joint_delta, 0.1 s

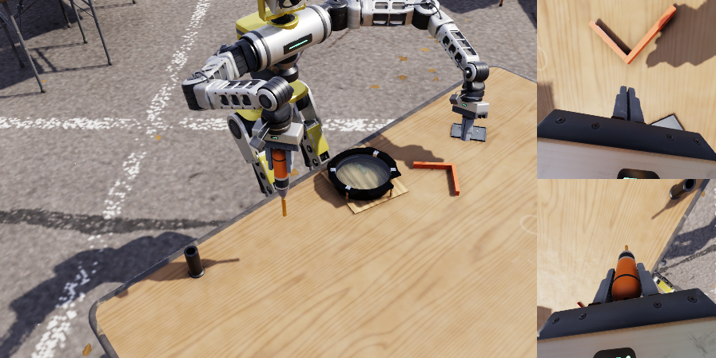R joints 114 49 -94 61 -83 110 69, 509 -392 343, 0 0 -100, -83 -56 0, 36. L joints 90 50 -107 70 -70 55 86, 578 304 89, 24 -30 -92, -92 24 -32, 2. Torso joints 370. Base. Camera 1278 -940 1188, -61 40 -68, 61 79 -8

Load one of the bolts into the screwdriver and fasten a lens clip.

R508458491518531492473490 L489504521528499464433498 B500500500
